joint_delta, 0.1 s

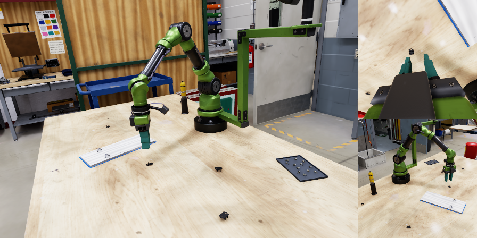R joints -20 29 4 100 -19 60 32, 397 170 82, 0 0 -100, -38 -92 0, 35. Camera 621 1013 473, -38 -86 -33, -90 43 -8

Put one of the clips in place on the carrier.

R478545495481509467551500
